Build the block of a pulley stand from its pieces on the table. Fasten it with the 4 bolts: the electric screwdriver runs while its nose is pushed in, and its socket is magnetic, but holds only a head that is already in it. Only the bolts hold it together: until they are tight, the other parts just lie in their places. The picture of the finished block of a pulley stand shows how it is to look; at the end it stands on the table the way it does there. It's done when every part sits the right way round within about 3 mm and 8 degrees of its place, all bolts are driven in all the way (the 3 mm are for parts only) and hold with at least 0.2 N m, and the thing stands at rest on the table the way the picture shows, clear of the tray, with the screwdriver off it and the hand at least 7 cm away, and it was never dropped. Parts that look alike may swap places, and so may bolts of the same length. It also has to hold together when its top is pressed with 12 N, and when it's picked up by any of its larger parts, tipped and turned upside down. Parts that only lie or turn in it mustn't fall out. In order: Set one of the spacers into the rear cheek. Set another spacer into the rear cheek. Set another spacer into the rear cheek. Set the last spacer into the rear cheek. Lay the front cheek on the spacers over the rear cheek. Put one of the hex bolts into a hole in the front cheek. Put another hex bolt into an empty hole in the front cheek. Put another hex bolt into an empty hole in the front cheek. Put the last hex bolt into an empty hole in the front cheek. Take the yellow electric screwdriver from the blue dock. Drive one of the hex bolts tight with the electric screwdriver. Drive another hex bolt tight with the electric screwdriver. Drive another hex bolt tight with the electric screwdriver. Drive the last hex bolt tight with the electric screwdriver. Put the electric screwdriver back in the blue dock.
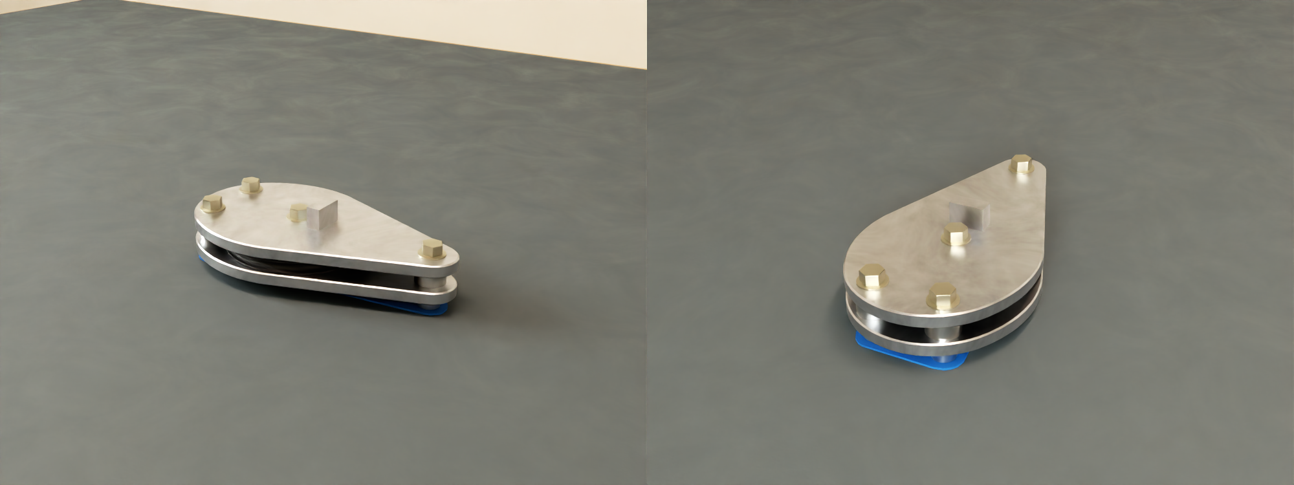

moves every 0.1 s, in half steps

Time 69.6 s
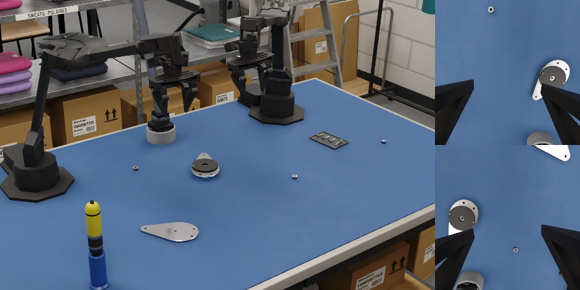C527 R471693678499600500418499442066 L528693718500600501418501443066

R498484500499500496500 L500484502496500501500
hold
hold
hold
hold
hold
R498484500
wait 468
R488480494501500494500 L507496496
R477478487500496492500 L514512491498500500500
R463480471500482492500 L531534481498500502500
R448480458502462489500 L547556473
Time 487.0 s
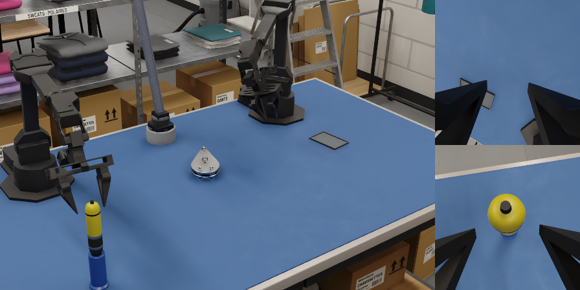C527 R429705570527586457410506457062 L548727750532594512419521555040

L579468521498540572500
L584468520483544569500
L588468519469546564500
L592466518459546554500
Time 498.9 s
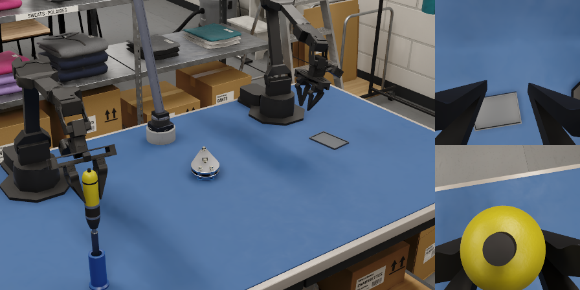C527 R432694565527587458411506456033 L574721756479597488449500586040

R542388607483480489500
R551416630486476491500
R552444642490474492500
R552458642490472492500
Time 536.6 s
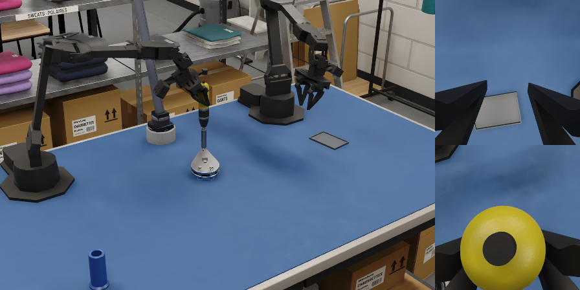C527 R492707729548586518527505404034 L574720756479597487449500586040

R500492498
hold
hold
hold
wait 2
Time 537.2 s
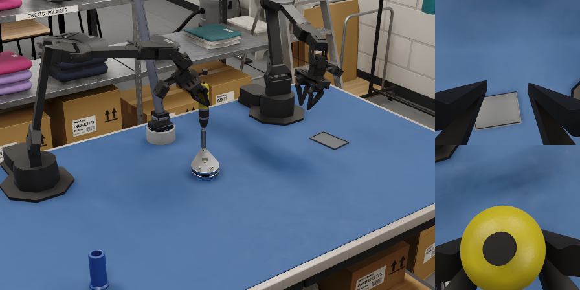C527 R492707729548586519527506404034 L574720756479597487449500586040

hold
hold
hold
hold
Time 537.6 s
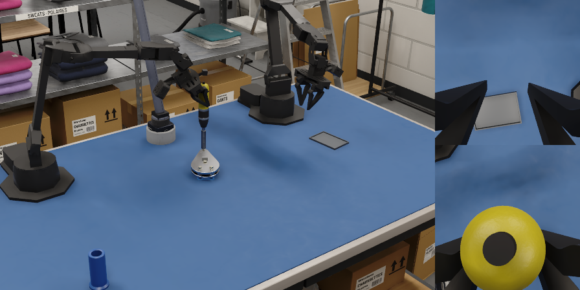C527 R492707729548586519527506404034 L574720756479597487449500586040

hold
hold
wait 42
R502488500
R502500500500500498500
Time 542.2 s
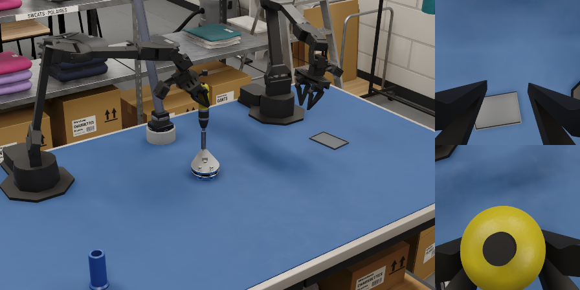C527 R492708729547586519527506404034 L574720756479597487449500586040

R502512500500500500500
R502520498498500502500
R500526498
R500524498
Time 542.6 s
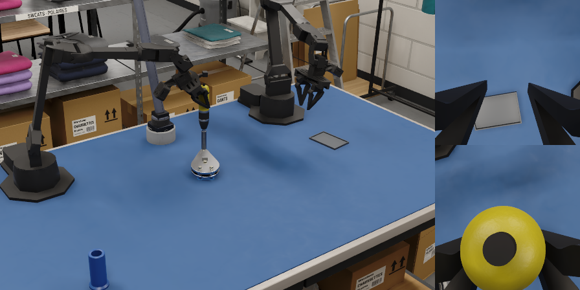C527 R492709729548586519527506404034 L574720756479597487449500586040

R500522498
hold
hold
hold
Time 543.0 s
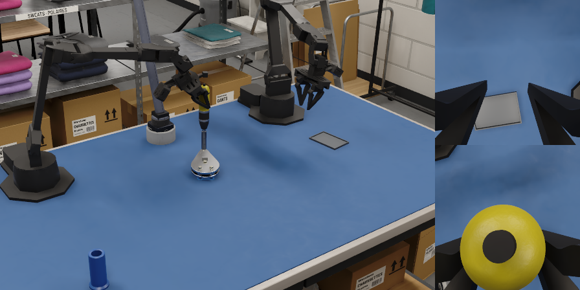C527 R493709729548586519527506404034 L574720756479597487449500586040

hold
hold
R498520498
hold
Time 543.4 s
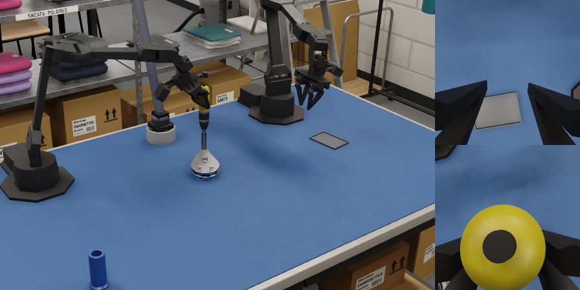C527 R493709729548586519527506404034 L574720756479597487449500586040

R498520498
hold
R499520496
hold
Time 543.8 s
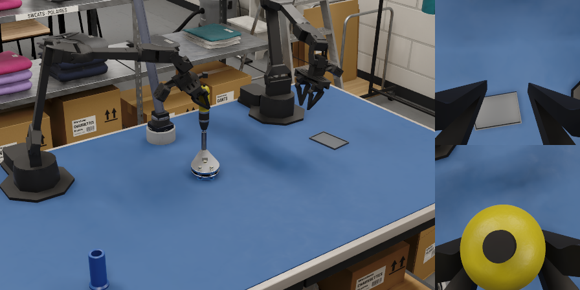C527 R493709729548586519527506404034 L574720756479597487449500586040

R500520498
R499522496
hold
hold
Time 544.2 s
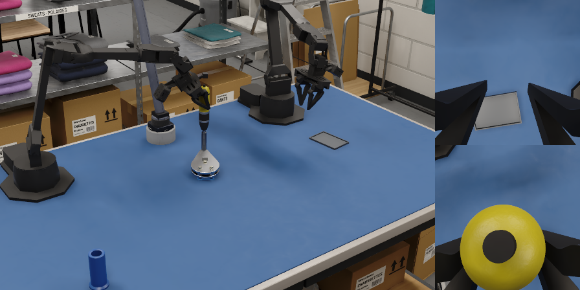C527 R493710729548586519527506404034 L574720756479597487449500586040

hold
R500520498
hold
R500520498
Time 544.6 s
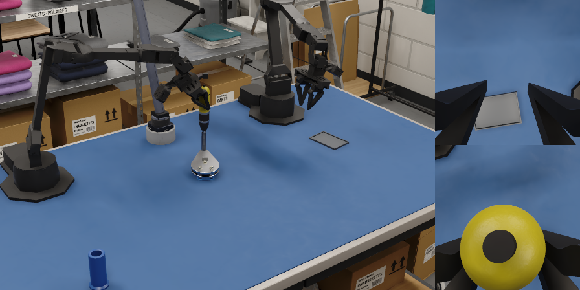C527 R493710729548586519527506404034 L574720756479597487449500586040

R499520496
hold
R499520496
hold
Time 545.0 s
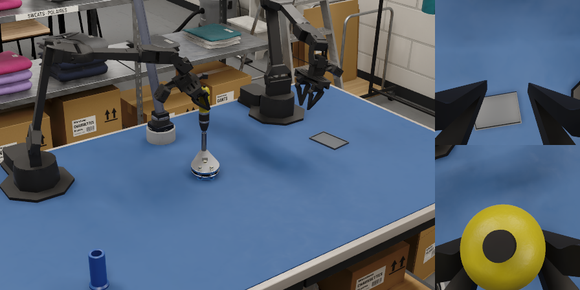C527 R493710729548586519527506404034 L574720756479597487449500586040

hold
hold
hold
hold
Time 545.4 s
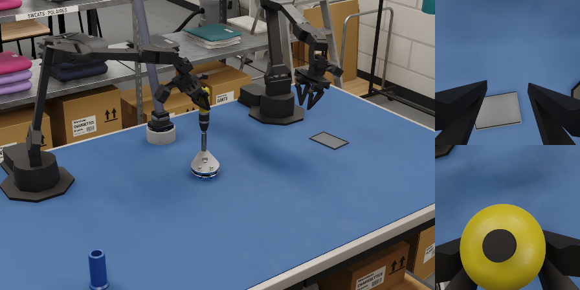C527 R493710729548586519528505404034 L574720756479597487449500586040

hold
hold
hold
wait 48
R497510497
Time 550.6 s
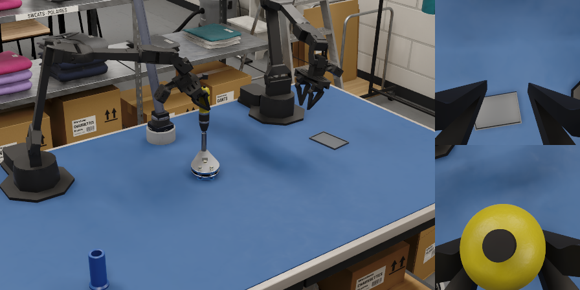C527 R493710729548586519527506404034 L574720756479597487449500586040

R498470498501500496500
R498428498503500487500
R496410499505500485500
R496406499
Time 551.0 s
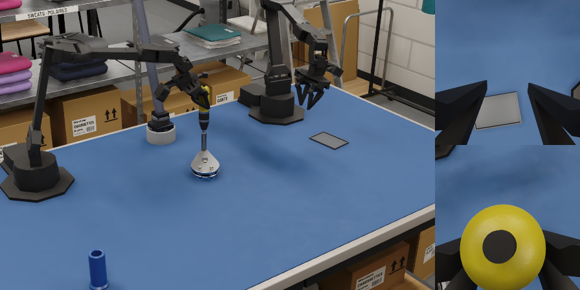C527 R493709729548586519527506404034 L574720756479597487449500586040

R497398497
R499394488
R502396465504506483500
R506402437504512483500
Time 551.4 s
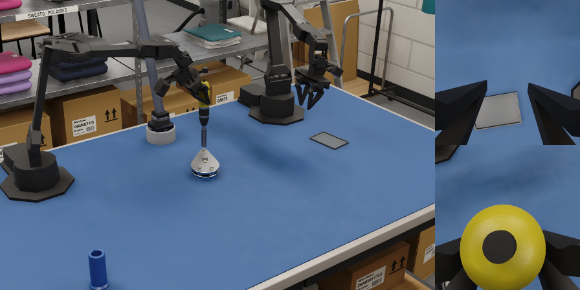C527 R493704727548586518526505404034 L574720756479597487449500586040

R510412406505522485500
R512420380505528485500
R514426370505532485500
R512434372503530485500
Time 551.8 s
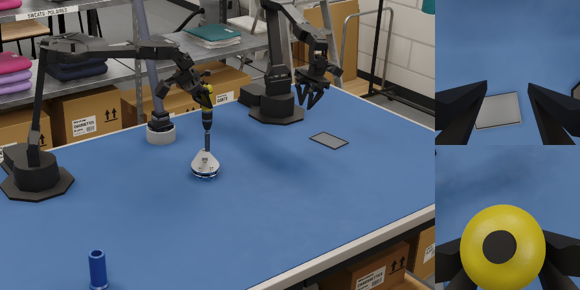C527 R496701711551585512513506401034 L574720756479597487449500586040

R517458392502524489500
R520482414501518494500
R516496441
R513506464501506496500
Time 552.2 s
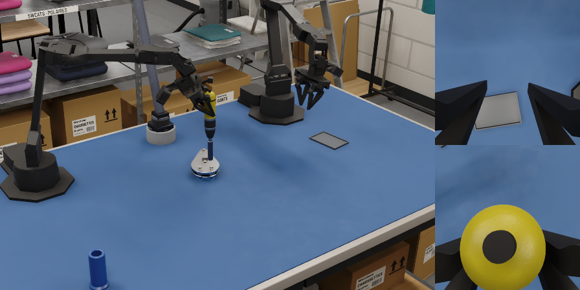C527 R498702698552585507503506400034 L574720756479597487449500586040

R507508484
hold
hold
hold
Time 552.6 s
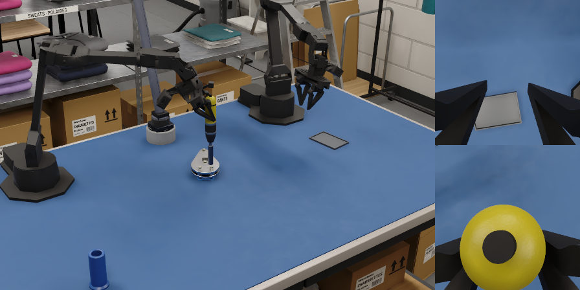C527 R498704696552585507503506400034 L574720756479597487449500586040

hold
R503484497
hold
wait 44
R506486499
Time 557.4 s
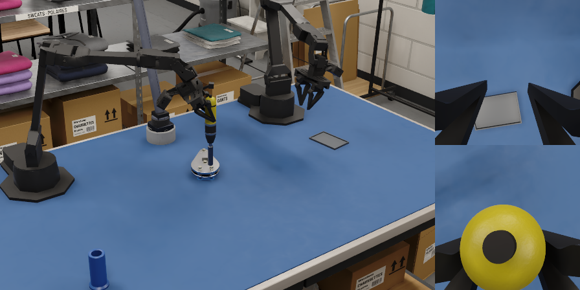C527 R498705696552585507503506400034 L574720756479597487449500586040

R508494498499500496500
R508496498
R508494498
R506490499
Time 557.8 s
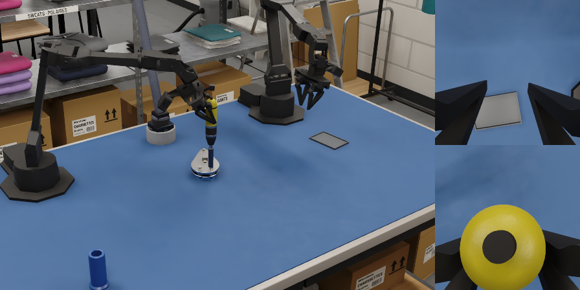C527 R499706696551586506503506400034 L574720756479597487449500586040

R504490499
R504492499501500496500
R502494500
R502496500
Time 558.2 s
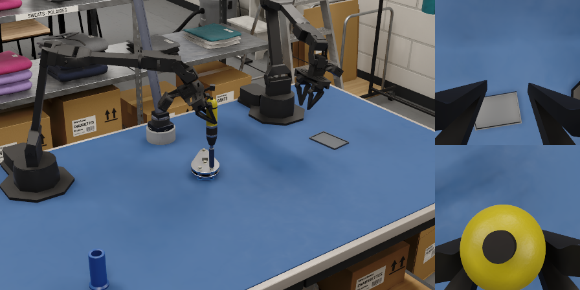C527 R499706696552585506503506400034 L574720756479597487449500586040

hold
hold
hold
hold
hold
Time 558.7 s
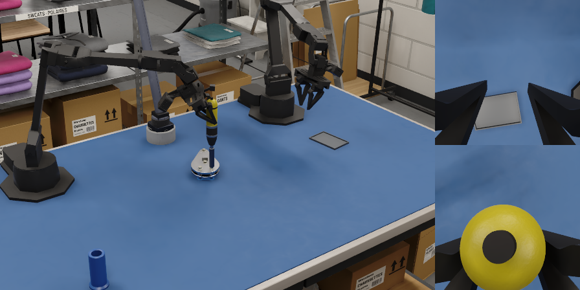C527 R499707696552585506503506400034 L574720756479597487449500586040

hold
hold
hold
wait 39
R502492498500500498500
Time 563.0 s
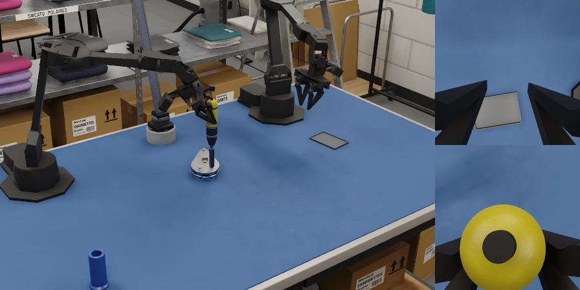C527 R499707696552585507503506400034 L574720756479597487449500586040

hold
R500492500
R498490502
R497488507
R496488509
hold
R498486509
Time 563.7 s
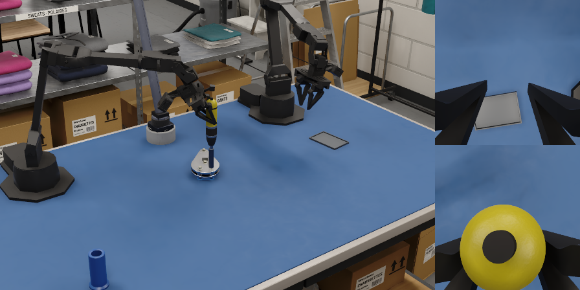C527 R499707697551586506503506400034 L574720756479597487449500586040

R497486507
R497486505
R498488500
R502488498502500498500
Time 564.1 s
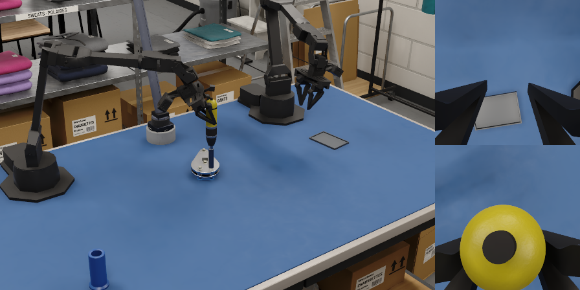C527 R499707697551586506503505400034 L574720756479597487449500586040

R503488495
hold
hold
hold
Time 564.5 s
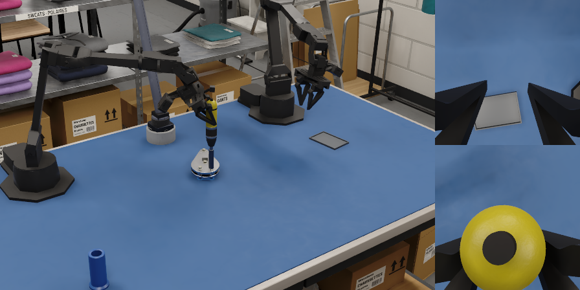C527 R499708697551586506503506400034 L574720756479597487449500586040

hold
hold
hold
hold
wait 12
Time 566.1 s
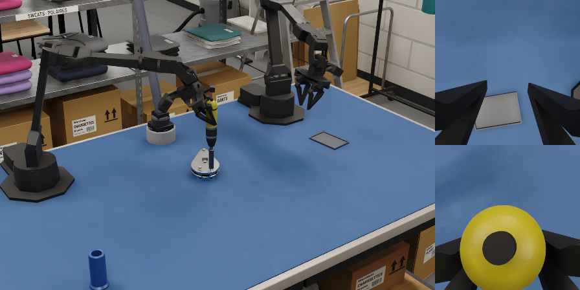C527 R499708696551586506503506400034 L574720756479597487449500586040

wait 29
R502486498
R503496497500500500500
R503508497
R503518495500500502500
R501522496501500504500
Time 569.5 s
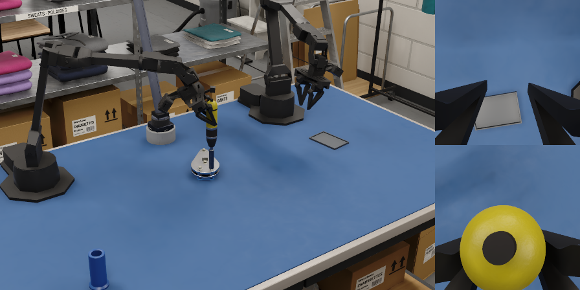C527 R499708696551586506503506400034 L574720756479597487449500586040

R499522496
hold
R500520498
hold
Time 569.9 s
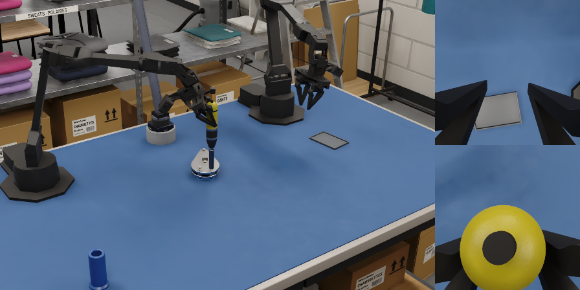C527 R499709696551586507503506400034 L574720756479597487449500586040

hold
R500520498
hold
R500520498
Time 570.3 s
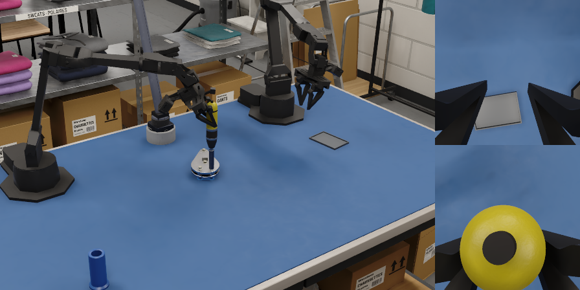C527 R499709696551586507503506400034 L574720756479597487449500586040

hold
hold
hold
R500520498
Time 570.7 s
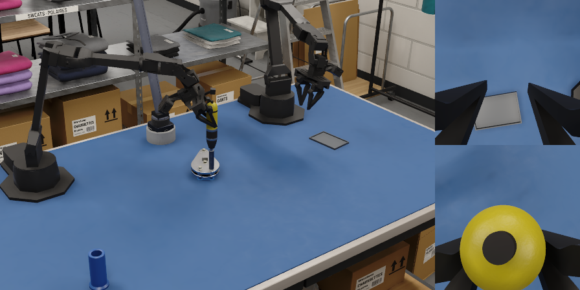C527 R499709696551586507503506400034 L574720756479597487449500586040

hold
hold
hold
hold
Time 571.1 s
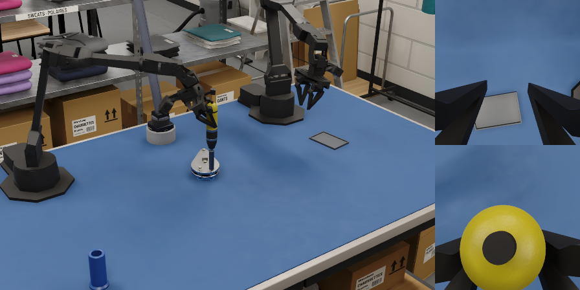C527 R499710696551586507503506400034 L574720756479597487449500586040

R500520498
hold
hold
hold
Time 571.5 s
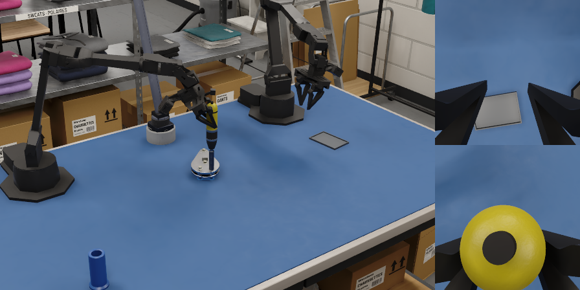C527 R499710696551586507503506400034 L574720756479597487449500586040

R498518500
hold
R498518500
hold
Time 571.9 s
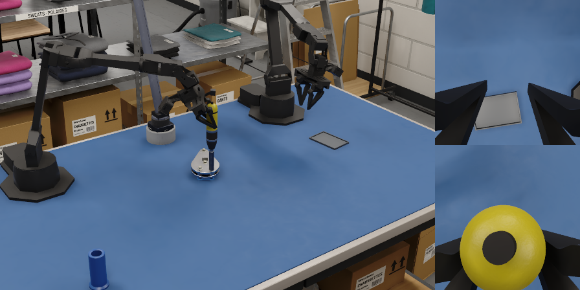C527 R499710696551586507503506400034 L574720756479597487449500586040

R498518500
hold
R500518500
hold
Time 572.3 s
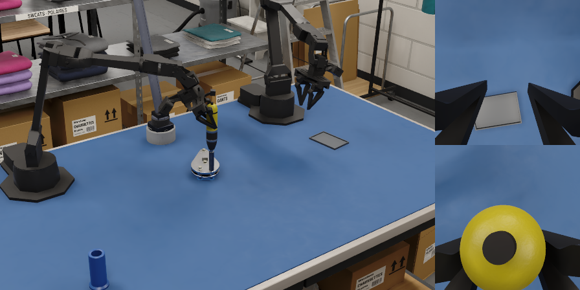C527 R499710696551586507503506400033 L574720756479597487449500586040

hold
hold
hold
hold
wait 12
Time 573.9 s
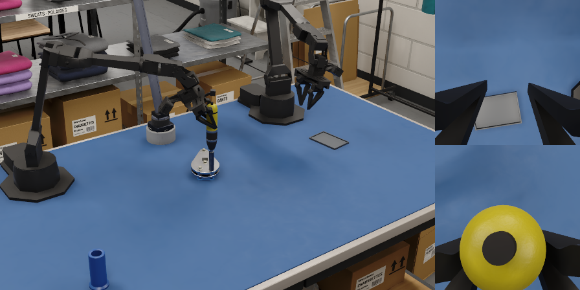C527 R499710696551586507503506400033 L574720756479597487449500586040

hold
hold
hold
hold
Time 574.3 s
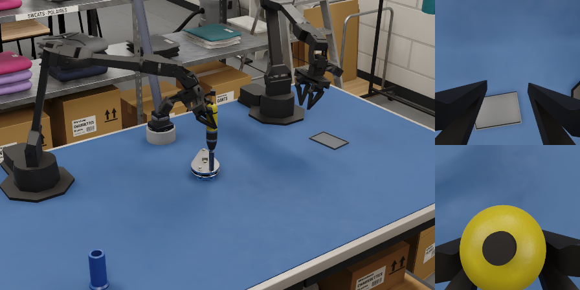C527 R499710696551586507503506400033 L574720756479597487449500586040

hold
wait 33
R498506498500502502500
R498462498501500494500
R498422498501500485500
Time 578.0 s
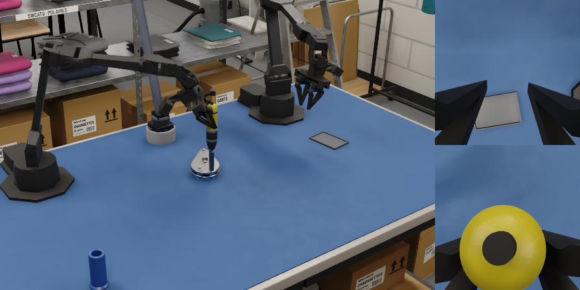C527 R499710696551586507503506400033 L574720756479597487449500586040

R498406498500500484500
R498404498
R494398499
R488400501
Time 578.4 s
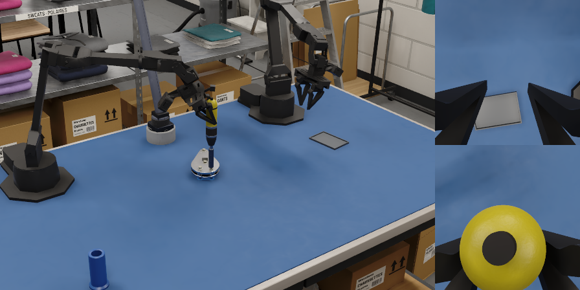C527 R499707696551586507503506400033 L574720756479597487449500586040

R474402502
R458410503503500485500
R441424501
R434442500501500487500
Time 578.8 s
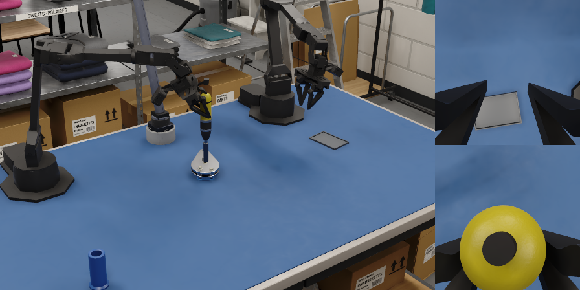C527 R493702696551586507503506400033 L574720756479597487449500586040

R449452499
R471460500501500487500
R492480502500500492500
R504496501501500496500
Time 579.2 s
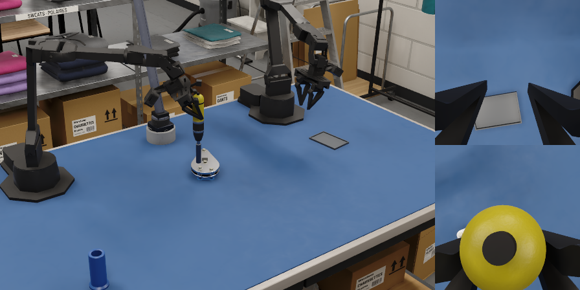C527 R489703696551586507503506400033 L574720756479597487449500586040

R507496503
hold
hold
hold
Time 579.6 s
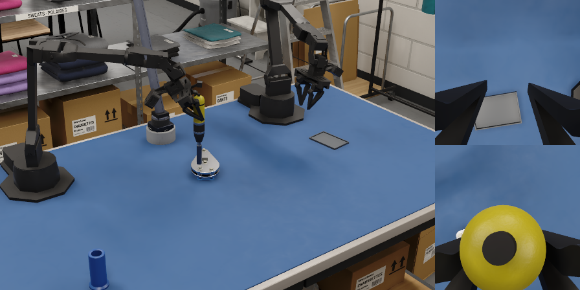C527 R490704696551586507503506400033 L574720756479597487449500586040

hold
hold
hold
R502488502
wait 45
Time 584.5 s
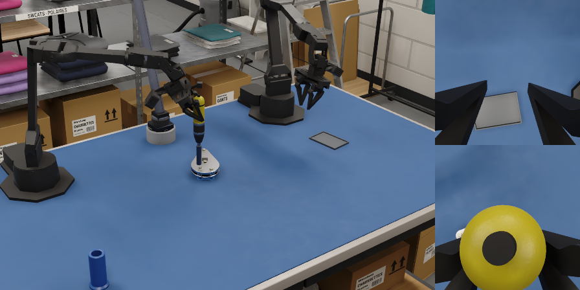C527 R489704696551586507503506400033 L574720756479597487449500586040

hold
R504486501
R506492499
R507496496
R507498496
R505498497
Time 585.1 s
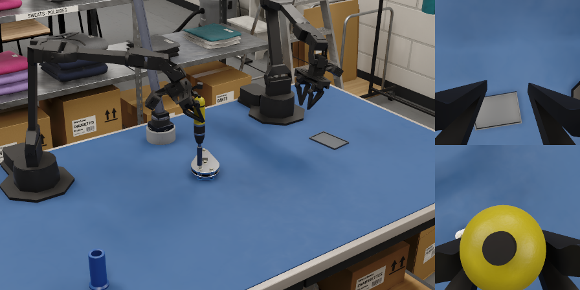C527 R490705696551586507503506400033 L574720756479597487449500586040

R505496497
R504494499
R504494499500500498500
R504494499
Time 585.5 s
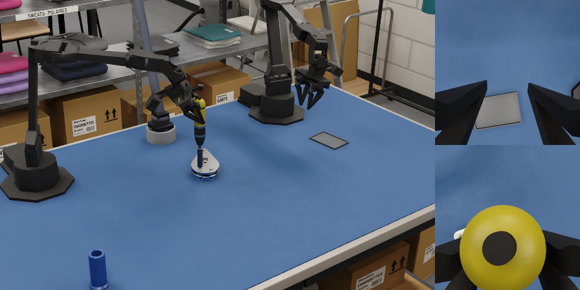C527 R490706696551586507503506400033 L574720756479597487449500586040

R502496500
R502498498
hold
hold
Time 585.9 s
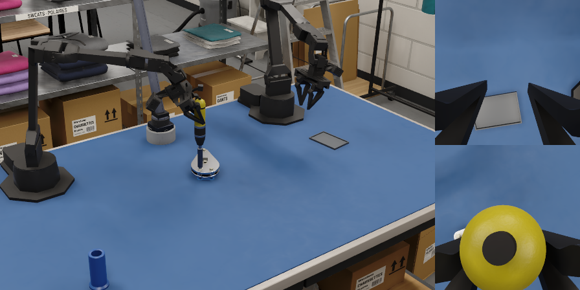C527 R490707696551586507503506400033 L574720756479597487449500586040

hold
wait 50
R500504500500500502500
R498512502499500504500
R500518502
